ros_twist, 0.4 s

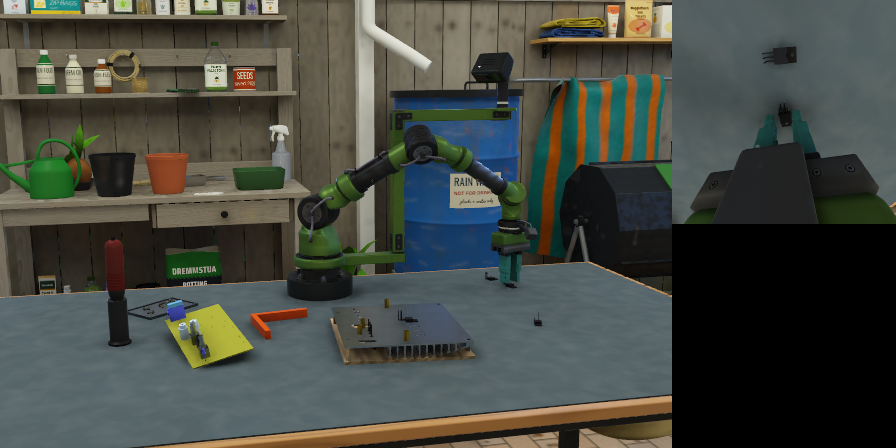R 62 496 25, 0 0 -100, -35 94 0, 25. Camera 1863 -316 510, -97 19 -17, 19 98 -1

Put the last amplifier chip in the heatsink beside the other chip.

twist: {linear: {x: -0.002, y: 0.002, z: -0.022}, angular: {x: 0.00, y: 0.00, z: 0.00}}
gripper: {position: 0.035}
